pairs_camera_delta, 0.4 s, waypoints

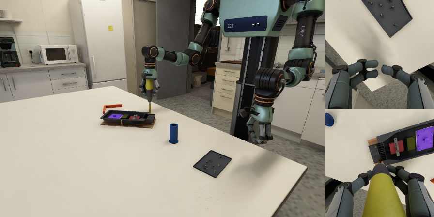R -75 -87 1045, -3 93 36, -93 -15 33, 28, tips 0 -22 145, 12 23 146, -12 22 146. L 350 121 678, -1 93 36, -8 -36 93, 5, tips 0 12 130, 12 -11 130, -12 -10 131. Base. Camera 1221, 0 -94 -35

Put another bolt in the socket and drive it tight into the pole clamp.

R: position x=+1 y=+2 z=+0 rotation rx=-0.1 ry=+0.0 rz=+0.1 grip=-15 thumb thumb_x=+0 thumb_y=+25 thumb_z=-11 index index_x=+0 index_y=-21 index_z=-8 middle middle_x=+0 middle_y=-18 middle_z=-6 | L: position x=+0 y=+0 z=+0 thumb thumb_x=+0 thumb_y=+0 thumb_z=+0 index index_x=+0 index_y=-1 index_z=+1 middle middle_x=+0 middle_y=-1 middle_z=+0 | base forward=+0 left=+0 turn_left=+0.0
